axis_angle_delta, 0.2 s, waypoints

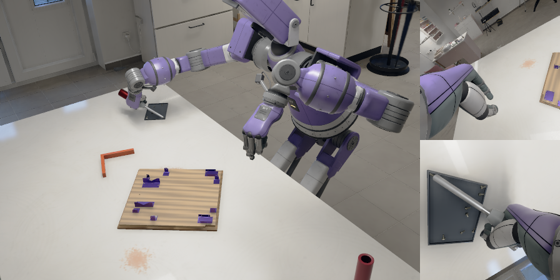R 394 -637 47, -60 -67 -44, 61 -2 -79, 0, tips 35 64 102, 20 39 66, 6 39 65, -10 37 59. L 471 331 319, 0 0 -100, -97 -25 0, 5, tips 15 -32 124, 15 -62 125, 7 -44 74, -10 -41 66. Base. Camera 1052 1084 983, -43 -72 -55, -84 54 -6

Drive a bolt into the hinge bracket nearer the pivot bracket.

right position: -0.2 0.1 1.0; rotation: -0.59 0.60 -0.54 8.3; thumb: 0.0 0.0 0.0; index: 0.1 0.7 -0.6; middle: 0.0 0.8 -0.5; ring: -0.1 0.7 -0.6
left position: 0.0 0.0 0.0; rotation: -0.96 0.25 -0.13 0.1; thumb: 0.0 0.1 0.0; middle: 0.0 0.0 0.0; ring: 0.0 0.0 0.0
base: 0.0 0.0 0.0
